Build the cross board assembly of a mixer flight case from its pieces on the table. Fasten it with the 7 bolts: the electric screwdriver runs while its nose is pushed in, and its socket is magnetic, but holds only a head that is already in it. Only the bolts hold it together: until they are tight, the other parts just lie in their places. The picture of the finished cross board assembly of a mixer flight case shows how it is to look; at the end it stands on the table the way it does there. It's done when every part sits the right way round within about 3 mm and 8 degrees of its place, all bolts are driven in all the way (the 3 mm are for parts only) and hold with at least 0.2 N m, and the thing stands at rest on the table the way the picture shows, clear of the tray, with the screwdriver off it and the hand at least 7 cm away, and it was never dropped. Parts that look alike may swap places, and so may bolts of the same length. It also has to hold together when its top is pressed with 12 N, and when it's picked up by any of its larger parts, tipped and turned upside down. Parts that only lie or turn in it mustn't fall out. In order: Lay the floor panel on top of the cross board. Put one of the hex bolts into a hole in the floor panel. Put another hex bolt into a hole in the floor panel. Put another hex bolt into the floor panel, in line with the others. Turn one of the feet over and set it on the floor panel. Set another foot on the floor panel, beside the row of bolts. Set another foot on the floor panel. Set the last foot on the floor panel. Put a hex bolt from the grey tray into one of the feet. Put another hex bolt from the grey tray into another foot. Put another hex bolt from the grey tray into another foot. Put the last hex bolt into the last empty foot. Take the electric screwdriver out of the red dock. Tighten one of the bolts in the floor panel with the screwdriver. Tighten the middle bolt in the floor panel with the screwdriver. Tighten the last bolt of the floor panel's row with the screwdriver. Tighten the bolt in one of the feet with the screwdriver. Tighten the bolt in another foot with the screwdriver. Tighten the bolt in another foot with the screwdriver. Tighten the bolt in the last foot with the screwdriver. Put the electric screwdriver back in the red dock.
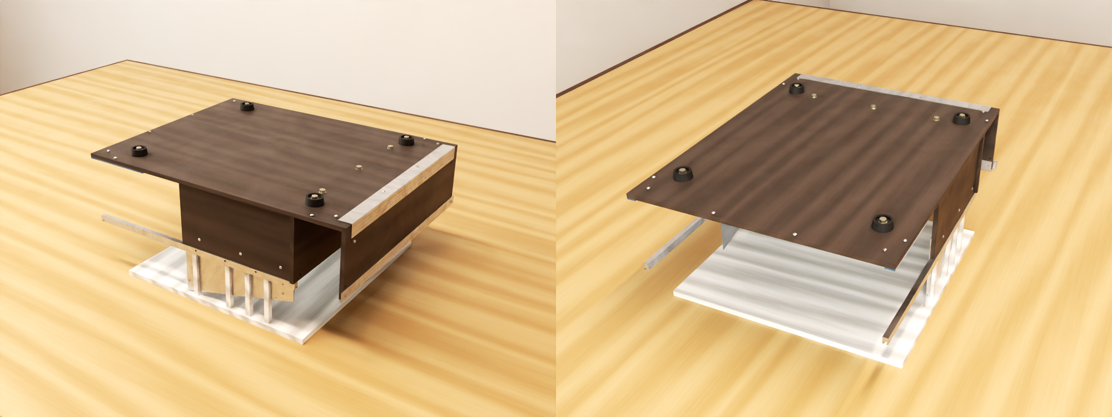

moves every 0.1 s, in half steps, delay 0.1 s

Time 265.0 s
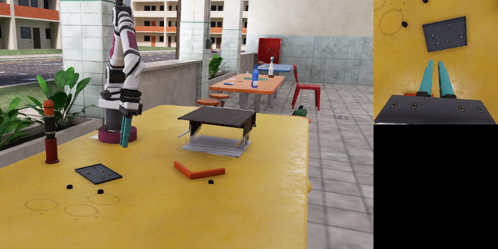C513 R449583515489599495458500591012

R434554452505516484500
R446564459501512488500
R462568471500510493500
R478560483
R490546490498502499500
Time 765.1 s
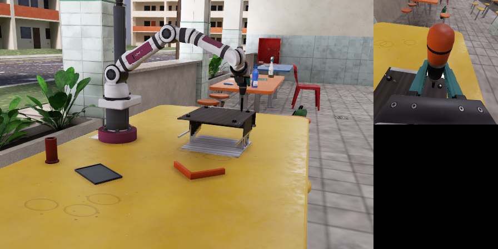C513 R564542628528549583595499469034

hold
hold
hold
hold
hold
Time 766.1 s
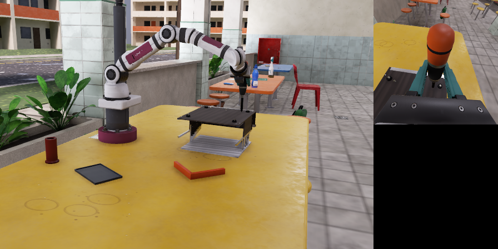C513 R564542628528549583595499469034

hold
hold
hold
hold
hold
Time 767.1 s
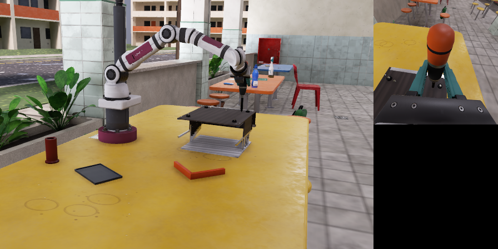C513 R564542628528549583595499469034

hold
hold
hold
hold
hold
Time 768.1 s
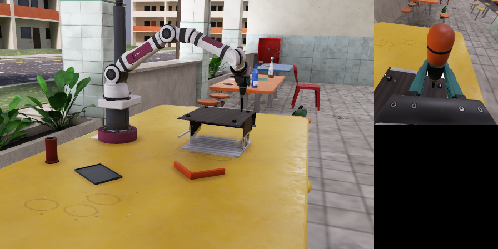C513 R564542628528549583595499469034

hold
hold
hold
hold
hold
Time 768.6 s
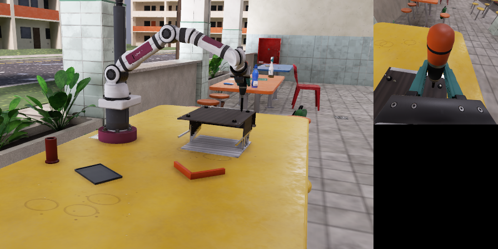C513 R564542628528549583595499469034

hold
hold
hold
hold
hold
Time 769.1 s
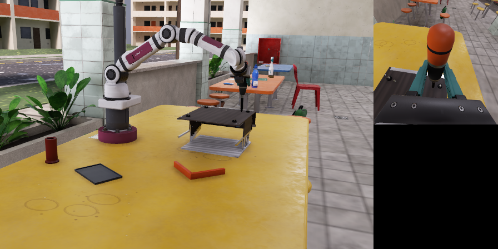C513 R564542628528549583595499469034

hold
hold
hold
hold
hold
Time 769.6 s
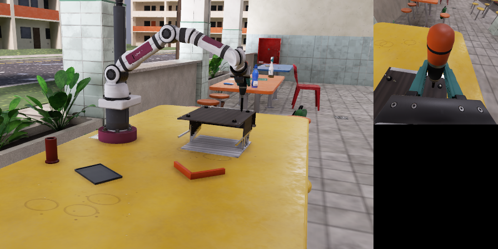C513 R564542628528549583595499469034

hold
hold
hold
hold
hold
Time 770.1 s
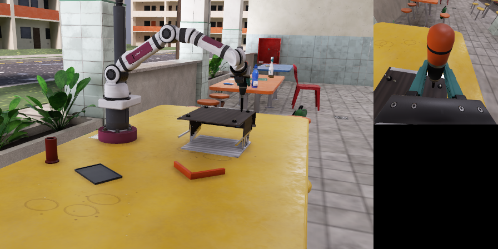C513 R564542628528549583595499469034

hold
hold
hold
hold
hold
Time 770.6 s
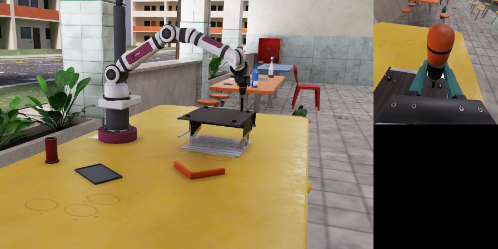C513 R564542628528549583595499469034

hold
hold
hold
hold
hold
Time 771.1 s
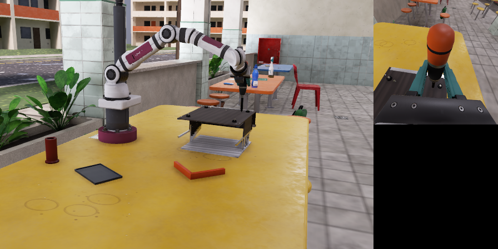C513 R564542628528549583595499469034

hold
hold
hold
hold
hold
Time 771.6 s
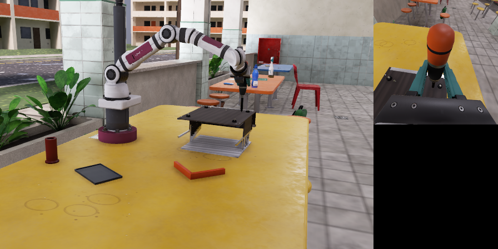C513 R564542628528549583595499469034

hold
hold
hold
hold
hold
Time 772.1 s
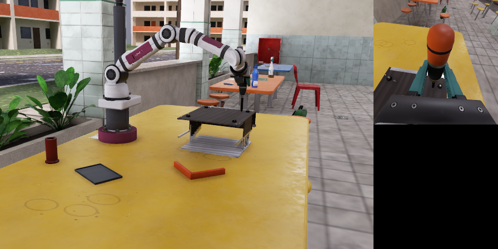C513 R564542628528549583595499469034

hold
hold
hold
R500504500
R501508498
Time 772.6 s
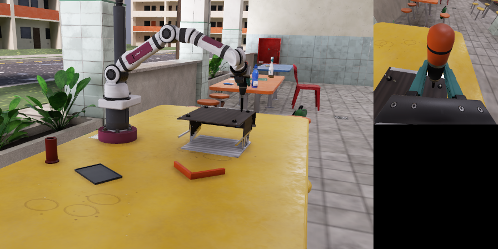C513 R564542628528549583595499469034

hold
hold
hold
R500506500
hold
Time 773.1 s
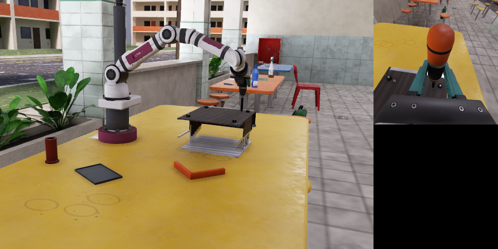C513 R564543628527549583595500469034

hold
hold
hold
hold
hold
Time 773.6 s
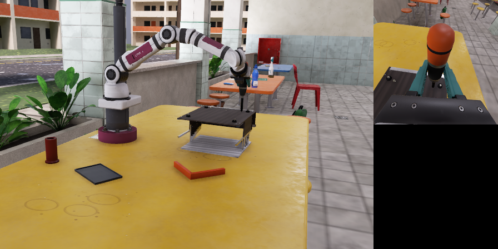C513 R564543628527549583595499469034

hold
hold
R500506500
hold
hold
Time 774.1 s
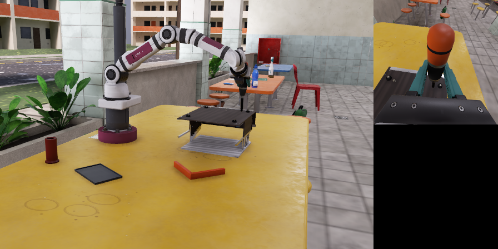C513 R564543628527549583595499469034

hold
hold
hold
hold
hold
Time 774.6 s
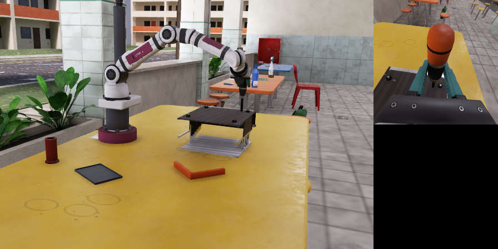C513 R564543628527549583595499469034

R500506500
hold
hold
hold
hold
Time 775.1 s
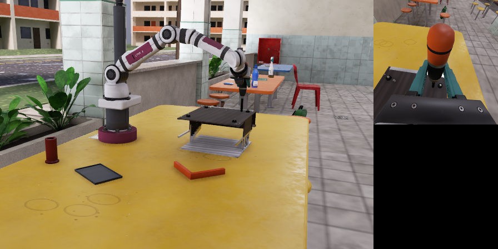C513 R564543628528549583595499469034

hold
hold
hold
R500506500
hold
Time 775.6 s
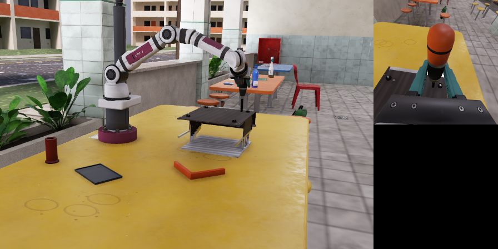C513 R564543628528549583595499469034

hold
hold
hold
hold
hold
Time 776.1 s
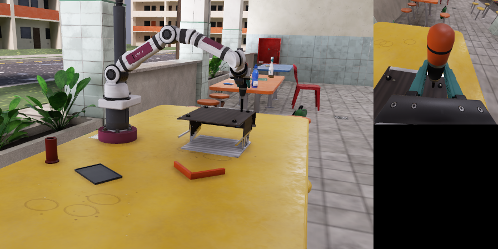C513 R564544628527549583595499469034

hold
R500506500
hold
hold
hold
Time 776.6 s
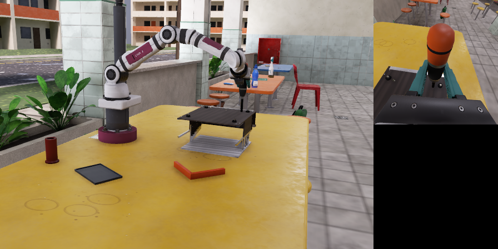C513 R564544628528549583595499469034

hold
hold
hold
hold
hold
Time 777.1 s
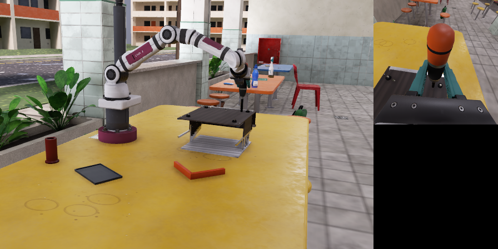C513 R564544628527549583595499469034

hold
hold
hold
hold
hold
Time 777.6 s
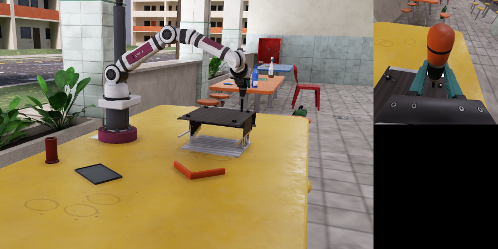C513 R564544628527549583595499469034

hold
hold
hold
hold
hold
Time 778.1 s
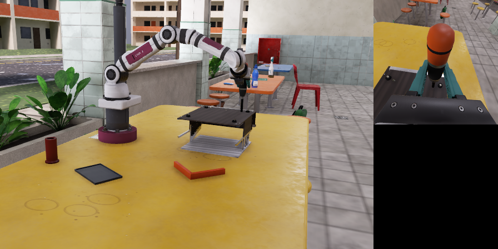C513 R564544628528549583595499469034

hold
hold
hold
hold
hold
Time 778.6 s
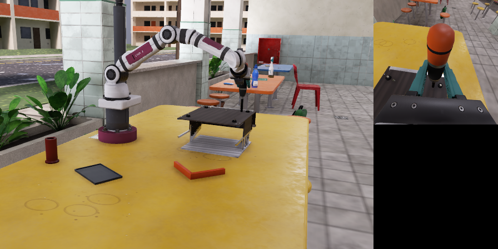C513 R564544628528549583595499469034

hold
hold
hold
hold
hold
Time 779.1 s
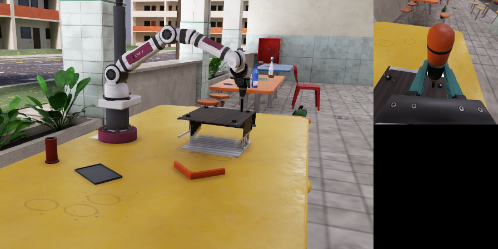C513 R564544628528549583595499469034

hold
hold
hold
hold
hold
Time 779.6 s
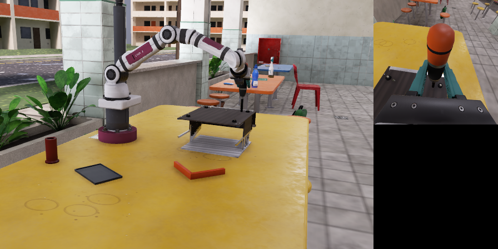C513 R564544628528549583595499469034

hold
hold
hold
hold
hold
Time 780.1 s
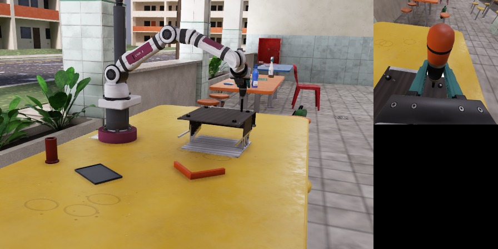C513 R564544628528549583595499469034

hold
hold
hold
hold
hold
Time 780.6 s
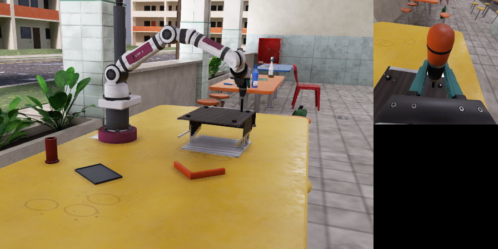C513 R564544628528549583595499469034

hold
hold
hold
hold
hold
hold
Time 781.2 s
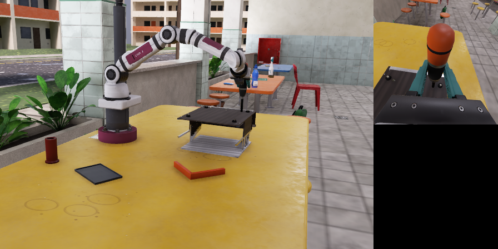C513 R564544628528549583595499469034

hold
hold
hold
hold
hold
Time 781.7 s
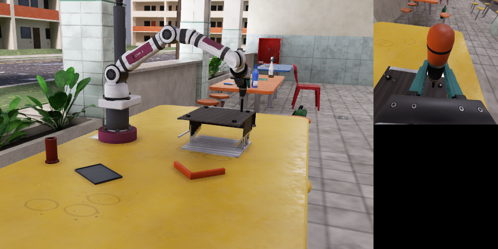C513 R564544628528549583595499469034

hold
hold
hold
hold
hold
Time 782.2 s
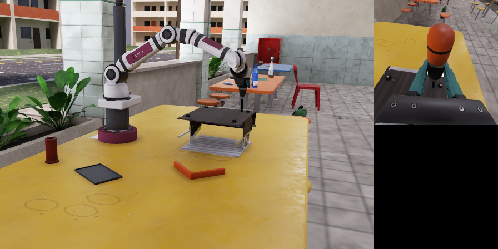C513 R564544628528549583595499469034

hold
hold
hold
hold
hold
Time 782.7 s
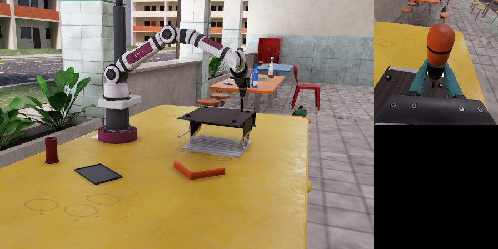C513 R564544628528549583595499469034

hold
hold
hold
hold
hold
hold
